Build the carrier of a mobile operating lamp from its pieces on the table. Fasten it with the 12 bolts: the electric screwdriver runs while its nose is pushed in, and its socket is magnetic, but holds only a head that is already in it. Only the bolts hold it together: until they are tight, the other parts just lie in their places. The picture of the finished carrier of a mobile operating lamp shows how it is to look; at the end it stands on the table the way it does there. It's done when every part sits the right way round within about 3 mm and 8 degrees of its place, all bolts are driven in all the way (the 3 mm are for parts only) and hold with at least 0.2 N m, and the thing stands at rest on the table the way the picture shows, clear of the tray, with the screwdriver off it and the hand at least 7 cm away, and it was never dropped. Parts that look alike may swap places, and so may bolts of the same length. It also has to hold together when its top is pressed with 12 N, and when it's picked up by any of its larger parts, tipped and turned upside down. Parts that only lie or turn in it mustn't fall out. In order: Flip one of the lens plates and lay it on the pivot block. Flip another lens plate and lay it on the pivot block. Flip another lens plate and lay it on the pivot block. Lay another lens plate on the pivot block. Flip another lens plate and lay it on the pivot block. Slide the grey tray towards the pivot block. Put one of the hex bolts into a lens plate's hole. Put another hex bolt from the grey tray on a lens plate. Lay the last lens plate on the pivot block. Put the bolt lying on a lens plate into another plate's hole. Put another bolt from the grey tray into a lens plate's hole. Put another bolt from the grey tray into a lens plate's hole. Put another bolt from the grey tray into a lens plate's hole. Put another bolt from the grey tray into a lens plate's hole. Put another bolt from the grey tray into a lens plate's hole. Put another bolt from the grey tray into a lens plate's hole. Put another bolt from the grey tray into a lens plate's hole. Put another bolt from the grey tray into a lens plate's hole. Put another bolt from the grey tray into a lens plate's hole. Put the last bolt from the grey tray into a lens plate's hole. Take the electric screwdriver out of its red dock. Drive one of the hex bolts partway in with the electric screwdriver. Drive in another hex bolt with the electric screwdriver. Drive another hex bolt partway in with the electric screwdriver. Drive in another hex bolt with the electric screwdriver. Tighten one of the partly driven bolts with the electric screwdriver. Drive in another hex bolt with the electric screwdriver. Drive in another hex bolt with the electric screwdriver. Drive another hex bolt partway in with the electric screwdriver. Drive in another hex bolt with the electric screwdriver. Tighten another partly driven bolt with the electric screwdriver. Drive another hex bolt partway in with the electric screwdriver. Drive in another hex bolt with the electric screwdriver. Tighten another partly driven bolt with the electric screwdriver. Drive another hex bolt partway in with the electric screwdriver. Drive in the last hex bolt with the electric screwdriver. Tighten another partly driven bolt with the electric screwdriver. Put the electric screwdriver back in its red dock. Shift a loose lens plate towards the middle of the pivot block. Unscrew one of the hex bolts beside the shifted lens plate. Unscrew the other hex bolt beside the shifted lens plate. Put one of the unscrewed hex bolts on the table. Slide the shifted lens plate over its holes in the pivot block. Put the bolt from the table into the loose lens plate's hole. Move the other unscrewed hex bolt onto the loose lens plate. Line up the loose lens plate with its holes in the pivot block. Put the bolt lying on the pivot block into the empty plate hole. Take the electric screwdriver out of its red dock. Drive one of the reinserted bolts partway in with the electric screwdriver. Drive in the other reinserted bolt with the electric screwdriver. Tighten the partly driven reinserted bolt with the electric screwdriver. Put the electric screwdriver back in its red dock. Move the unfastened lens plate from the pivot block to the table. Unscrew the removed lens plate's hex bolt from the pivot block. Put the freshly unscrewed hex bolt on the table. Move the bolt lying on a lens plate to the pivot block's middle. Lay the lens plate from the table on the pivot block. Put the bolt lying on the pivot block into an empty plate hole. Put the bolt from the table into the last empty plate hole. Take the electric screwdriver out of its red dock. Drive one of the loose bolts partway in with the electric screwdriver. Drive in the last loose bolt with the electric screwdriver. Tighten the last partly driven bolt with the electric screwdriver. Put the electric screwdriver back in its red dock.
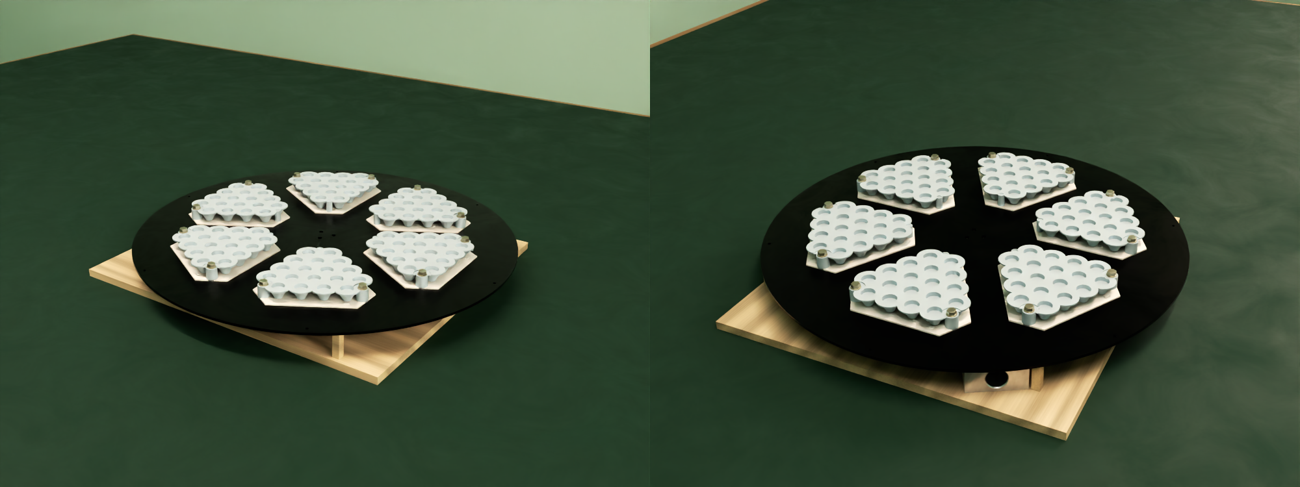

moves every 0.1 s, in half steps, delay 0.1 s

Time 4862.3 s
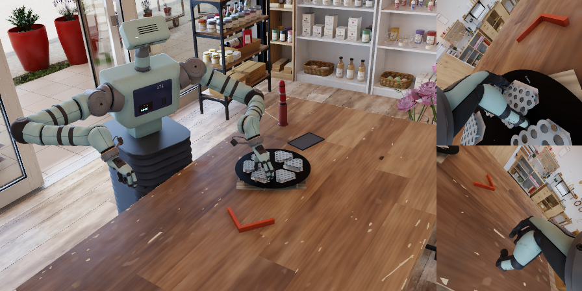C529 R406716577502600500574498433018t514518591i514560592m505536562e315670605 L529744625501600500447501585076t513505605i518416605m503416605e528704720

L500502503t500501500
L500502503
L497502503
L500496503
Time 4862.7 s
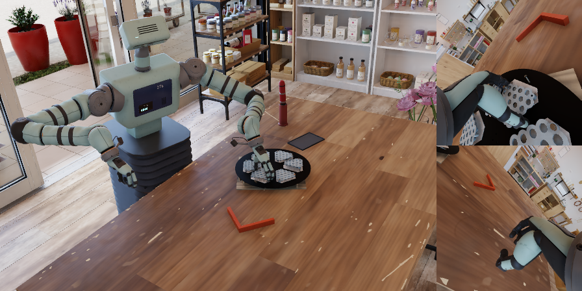C529 R406716577502600500574498433018t514518591i514560592m505536562e315670605 L529744625501600500447501585076t513505604i518416605m503416605e528704720

L500496503
hold
hold
hold
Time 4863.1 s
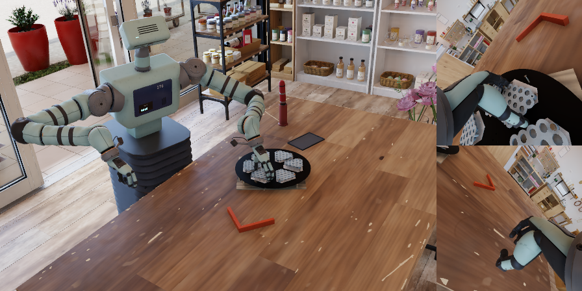C529 R406716576502600500574498433018t514518591i514560592m505536562e315670605 L529744625501600500447501585076t512505605i518416605m503416605e528704720

hold
hold
hold
hold
hold
Lt501501500
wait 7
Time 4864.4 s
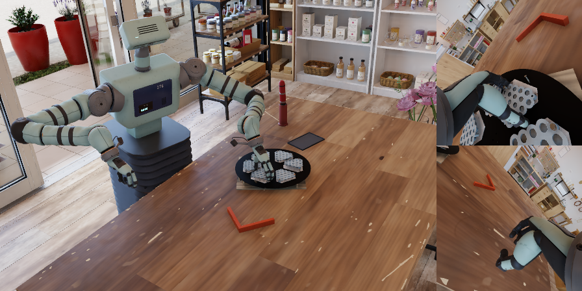C529 R406716577502600500574498433018t514518591i514560592m505536562e315670605 L529744625501600500447501585076t513505605i518416605m503416605e528704720

hold
hold
hold
hold
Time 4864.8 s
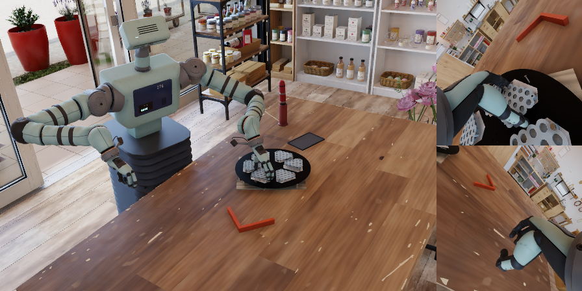C529 R406716576502600500574498433018t514518591i514560592m505536562e315670605 L529744625501600500447501585076t513505605i518416605m503416605e528704720

Lt500501499
hold
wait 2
Lt500502500
hold
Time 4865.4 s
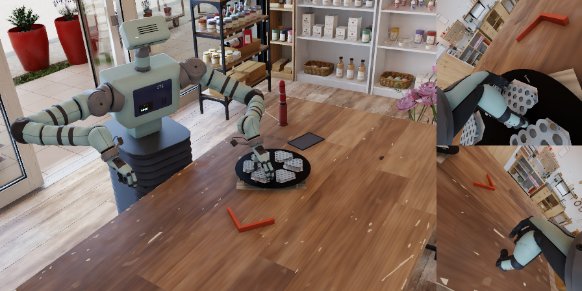C529 R406716576502600500574498433018t514518591i514560592m505536562e315670605 L529744625501600500447501585076t513505604i518416605m503416605e528704720

L500498503
hold
hold
hold
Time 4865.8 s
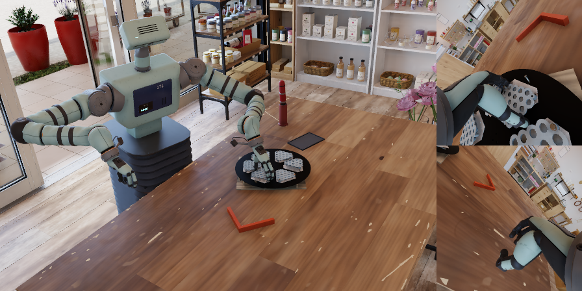C529 R406716576502600500574498433018t514518591i514560592m505536562e315670605 L529744625501600500447501585076t513505604i518416605m503416605e528704720

hold
hold
Lt499502500
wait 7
Lt499501499
hold
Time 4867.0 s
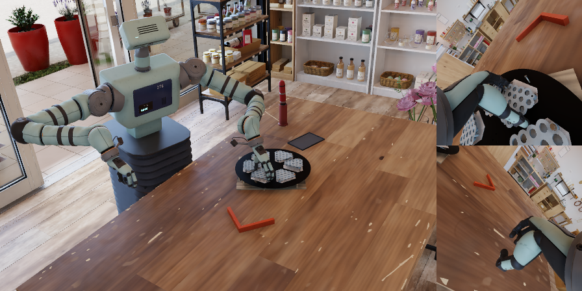C529 R406716576502600500574498433018t514518591i514560592m505536562e315670605 L529744625501600500446501584076t513505605i518416605m503416605e528704720

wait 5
Lt500501500
hold
hold
hold
hold
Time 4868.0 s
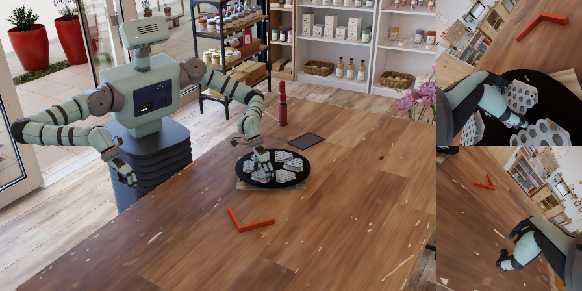C529 R406716576502600500574498433018t514518591i514560592m505536562e315670605 L529744625501600500446501584076t513505604i518416605m503416605e528704720

Lt500502500
hold
hold
L499494501500500500500
hold
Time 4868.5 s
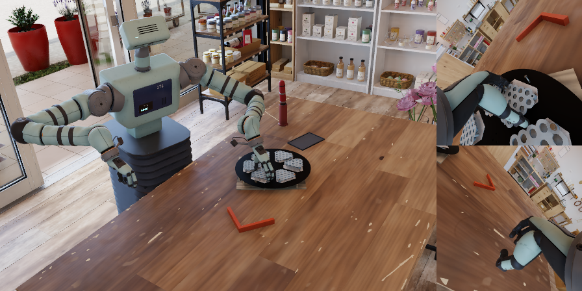C529 R406716576502600500574498433018t514518591i514560592m505536562e315670605 L529744625501600500446501584077t513505605i518416605m503416605e528704720

hold
Lt500500499i500502500m500502500
Lt500496499i500506500m500506500
Lt500496500
Lt500495500i500501500m500501500
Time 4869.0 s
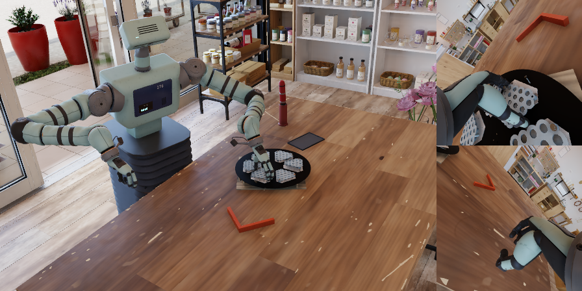C529 R406716577502600500574498433018t514518591i514560592m505536562e315670605 L529744625501600500447501584071t513503604i518420605m503420605e528704720

Lt500496501i500501500m500500501
Lt500495501i500502500
Li500505501m500503500
Li500504501
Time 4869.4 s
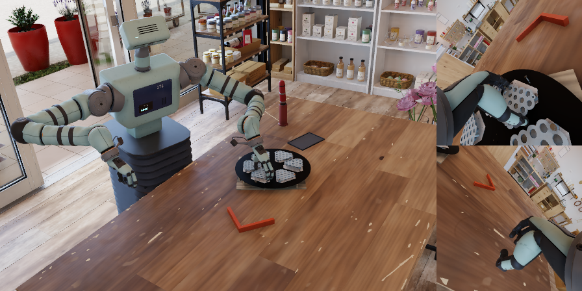C529 R406716576502600500574498433018t514518591i514560592m505536562e315670605 L529744625501600500446501584069t513502605i518420605m503420606e528704720

hold
hold
hold
hold
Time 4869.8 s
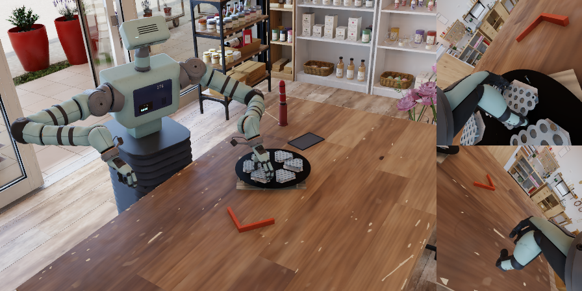C529 R406716577502600500574498433018t514518591i514560592m505536562e315670605 L529744625501600500447501584069t513502605i518421606m503421605e528704720

hold
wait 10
Li499503500
hold
hold
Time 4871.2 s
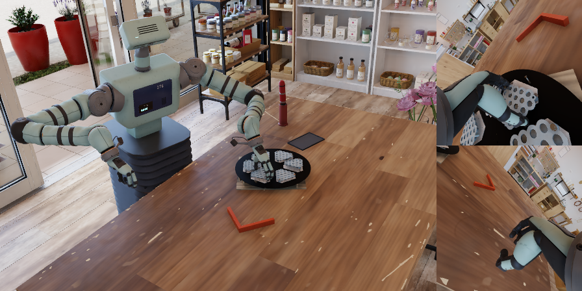C529 R406716577502600500574498433018t514518591i514560592m505536562e315670605 L529744625501600500447501584069t513502605i517421605m503421605e528704720

hold
hold
hold
hold
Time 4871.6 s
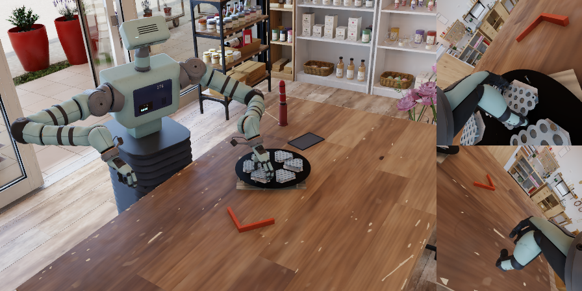C529 R406716576502600500574498433018t514518591i514560592m505536562e315670605 L529744625501600500447501584069t513502605i517421605m503421605e528704720

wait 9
L500496503
hold
hold
L500494500
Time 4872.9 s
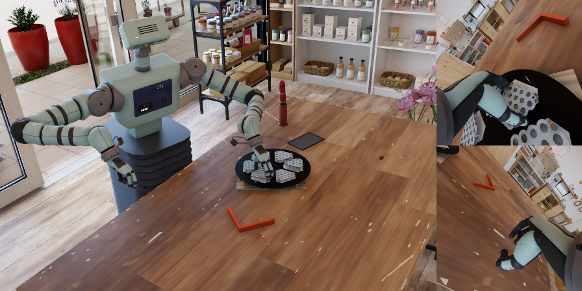C529 R406716577502600500574498433018t514518591i514560592m505536562e315670605 L529744625501600500446501584069t513502605i517421605m503421605e528704720

hold
hold
L500494503
hold
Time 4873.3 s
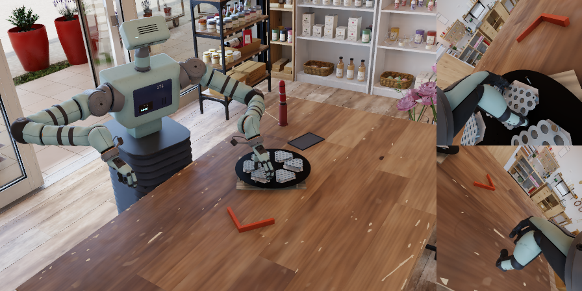C529 R406716576502600500574498433018t514518591i514560592m505536562e315670605 L529743625501600500447501584069t513502605i517421605m503421605e528703720

L497496503
hold
hold
hold
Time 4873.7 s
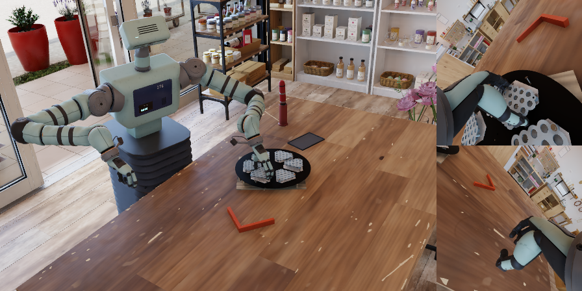C529 R406716577502600500574498433018t514518591i514560592m505536562e315670605 L529743625501600500446501584069t513502605i517421605m503421605e528703720

hold
hold
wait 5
Lt499496500
hold
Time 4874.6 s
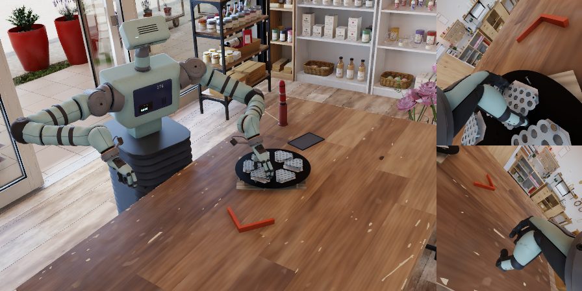C529 R406716576502600500574498433018t514518591i514560592m505536562e315670605 L529743625501600500446501584069t513502605i517421605m503421605e528703720

hold
hold
Lt501495501
hold
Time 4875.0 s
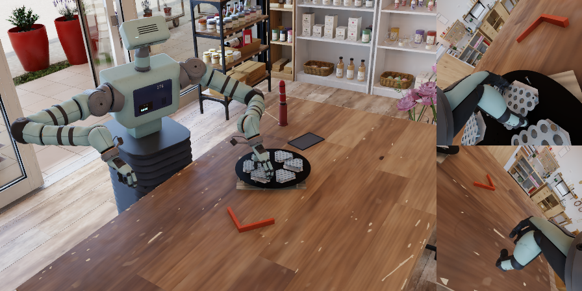C529 R406716576502600500574498433018t514518591i514560592m505536562e315670605 L529743625501600500446501584069t512502604i517421605m503421605e528703720

hold
hold
hold
hold
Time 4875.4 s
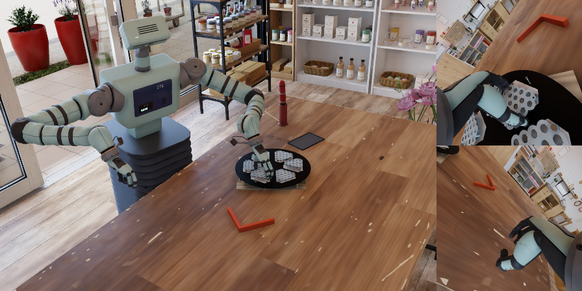C529 R406716577502600500574498433018t514518591i514560592m505536562e315670605 L529743625501600500446501584069t513502604i517421605m503421605e528703720

Lt500496501
hold
hold
hold
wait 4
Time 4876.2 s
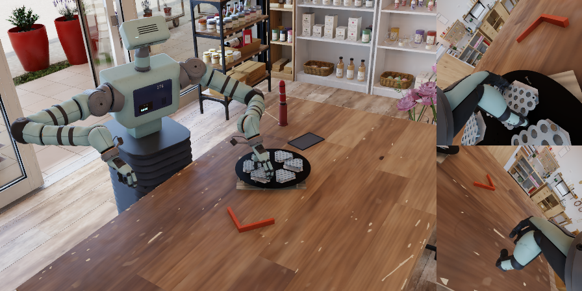C529 R406716576502600500574498433018t514518591i514560592m505536562e315670605 L529743625501600500446501584069t513503605i517421605m503421605e528703720

hold
hold
hold
hold
hold
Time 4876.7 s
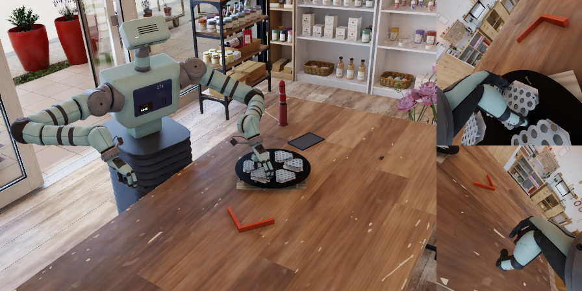C529 R406716577502600500574498433018t514518591i514560592m505536562e315670605 L529743625501600500446501584069t513503605i517421605m503421605e528703720

hold
hold
hold
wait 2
Li500503500
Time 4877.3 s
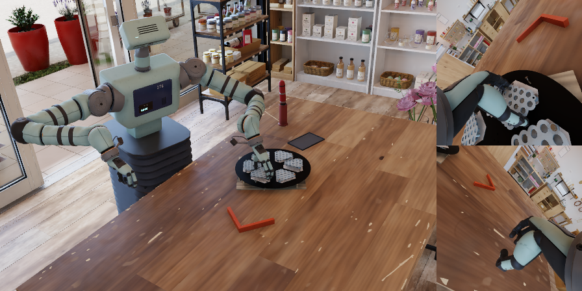C529 R406716577502600500574498433018t514518591i514560592m505536562e315670605 L529743625501600500446501584069t513503605i517421605m503421605e528703720

hold
hold
hold
hold
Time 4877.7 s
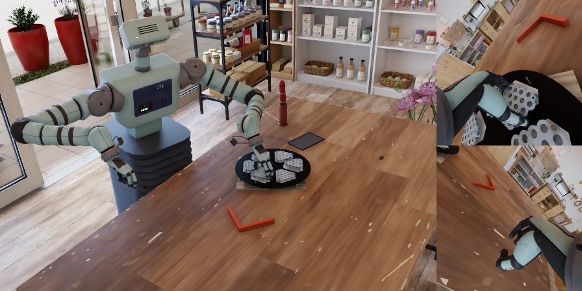C529 R406716576502600500574498433018t514518591i514560592m505536562e315670605 L529743625501600500447501584069t513503605i518421605m503421605e528703720

hold
hold
hold
hold
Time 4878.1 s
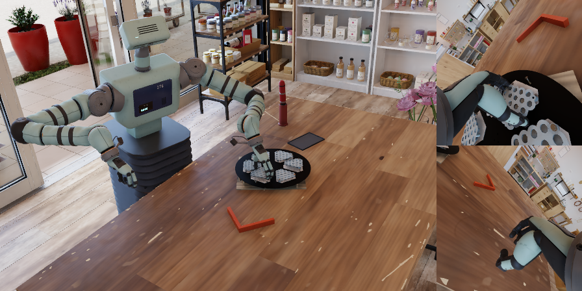C529 R406716577502600500574498433018t514518591i514560592m505536562e315670605 L529743625501600500446501584069t513503605i518421605m503421605e528703720

hold
hold
hold
hold
hold
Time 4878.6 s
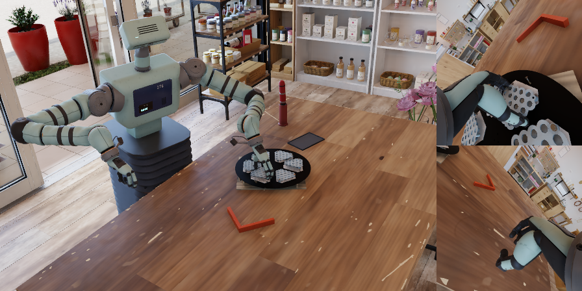C529 R406716577502600500574498433018t514518591i514560592m505536562e315670605 L529743625501600500446501584069t513503605i518421605m503421605e528703720

hold
hold
L501496501500502500500
L501496501500504500500
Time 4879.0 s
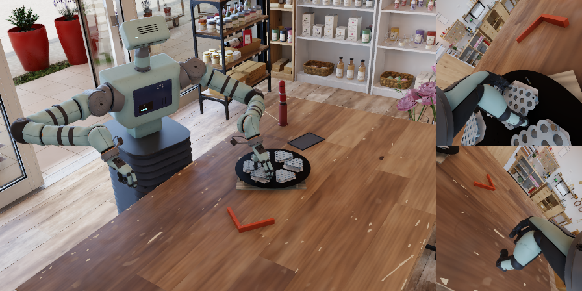C529 R406716577502600500574498433018t514518591i514560592m505536562e315670605 L529743625501600500447501585069t513503605i518421605m503421605e528703720

L499496501500504500500
L496496501500506500500
L497496503500506500500
L499498501500506500500
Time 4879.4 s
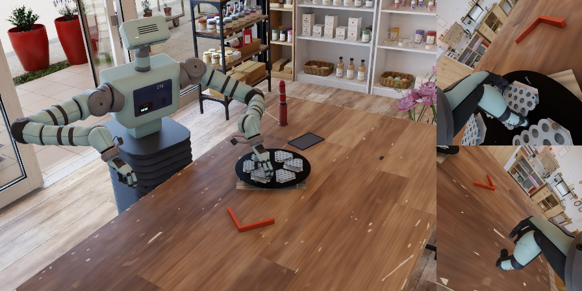C529 R406716576502600500574498433018t514518591i514560592m505536562e315670605 L529743624502600500450501587069t513503605i518421605m503421605e528703720

L499498501500506500500
L499496501500506500500
L500496500500506500500
L499498499499504501500
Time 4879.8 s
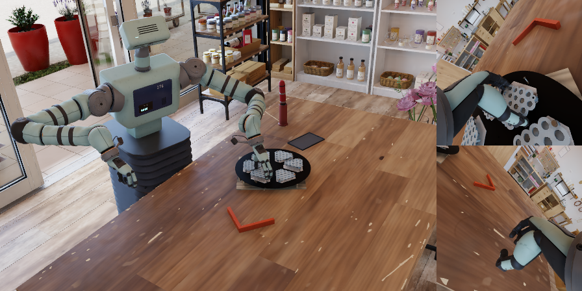C529 R406716577502600500574498433018t514518591i514560592m505536562e315670605 L529743624502600500454501589069t513503605i518421605m503421605e529702720

L499498499499504501500
L499498499500504500500
L500496497
L500496497500502500500
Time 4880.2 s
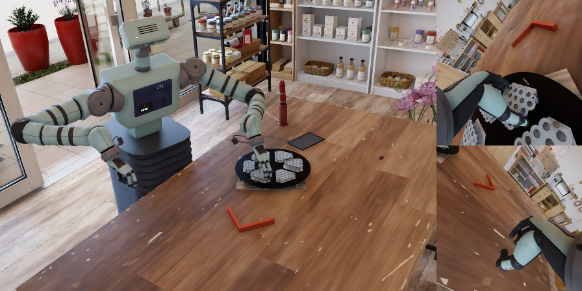C529 R406716577502600500574498433018t514518591i514560592m505536562e315670605 L529743623501600500457501590069t513503605i518421605m503421605e529702720

hold
L501496499499502499500
L501496499
L500498497500502500500
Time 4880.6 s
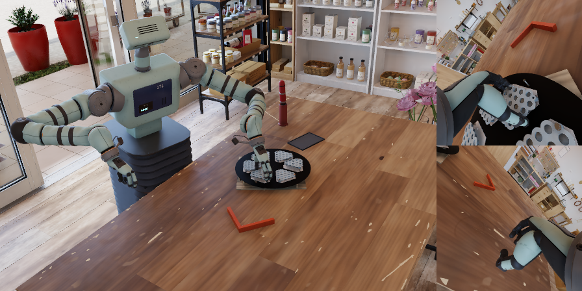C529 R406716577502600500574498433018t514518591i514560592m505536562e315670605 L529743622502600500458501591069t513503605i518421605m503421605e529702719

L500498497
L501498499500502500500
L500496500
L500496500500502500500
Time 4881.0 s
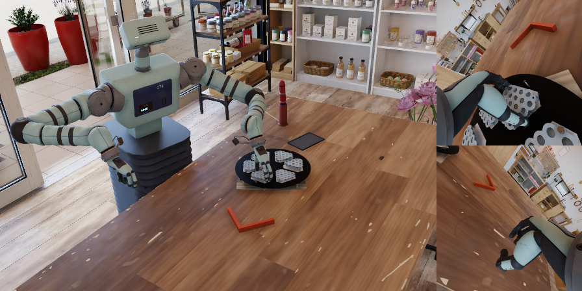C529 R406716576502600500574498433018t514518591i514560592m505536562e315670605 L529743621502600500459501591069t513503605i518421605m503421605e528702718

L499496499
hold
hold
hold
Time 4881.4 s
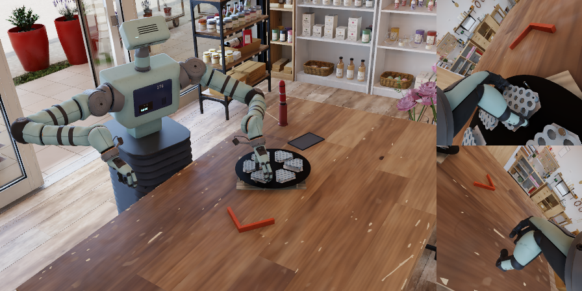C529 R406716576502600500574498433018t514518591i514560592m505536562e315670605 L529743621502600500460501592069t513503605i518421605m503421605e528702718

hold
hold
hold
hold
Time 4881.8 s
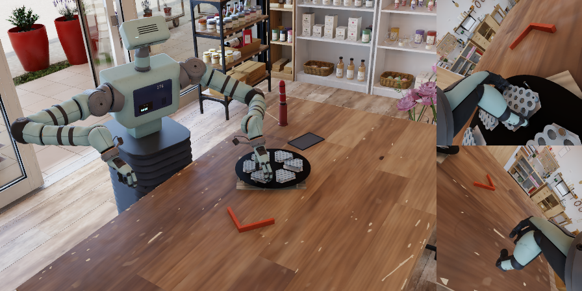C529 R406716577502600500574498433018t514518591i514560592m505536562e315670605 L529743621502600500460501592069t513503605i518421605m503421605e528702718

hold
hold
hold
hold
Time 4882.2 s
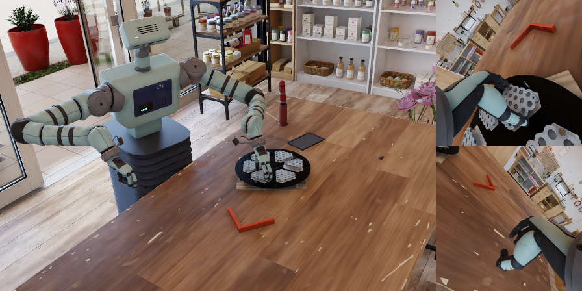C529 R406716576502600500574498433018t514518591i514560592m505536562e315670605 L529743621502600500460501592069t513503605i518421605m503421605e528702718

hold
hold
Lt500497500
hold
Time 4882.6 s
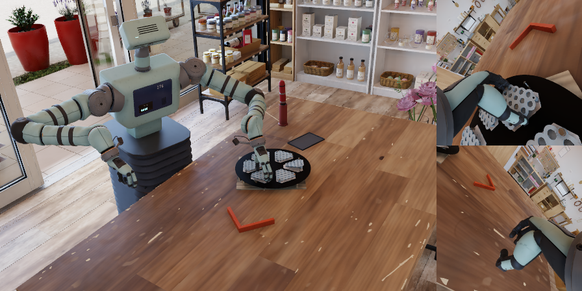C529 R406716576502600500574498433018t514518591i514560592m505536562e315670605 L529743621502600500460501592066t513501605i518422605m503422605e528702718

hold
hold
hold
hold
